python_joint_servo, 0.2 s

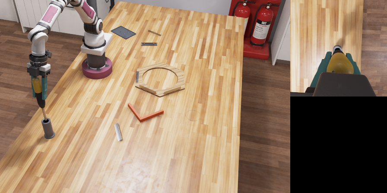R joints 94 30 78 -17 64 -17, -35 -520 241, -3 -29 -96, -100 6 1, 31. Camera 603 -1361 1107, -17 73 -66, 97 25 2
arm.servo_j([1.634, 0.525, 1.370, -0.304, 1.116, -0.300])
arm.gripper.move(0.031)

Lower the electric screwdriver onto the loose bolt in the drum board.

arm.servo_j([1.604, 0.468, 1.450, -0.303, 1.090, -0.255])
arm.gripper.move(0.000)
